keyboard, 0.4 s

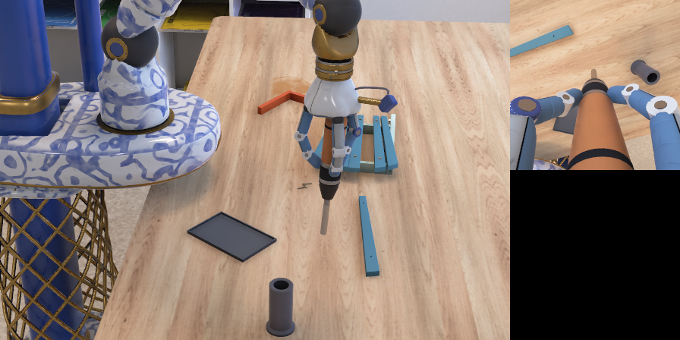R 122 661 1231, -1 100 -6, -78 -5 -62, 29, tips 0 -23 146, 23 11 147, -15 12 145. Base. Camera 903, 0 48 88, 100 0 0

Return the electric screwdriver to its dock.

> a14 s20 k1 e15 l1 x15
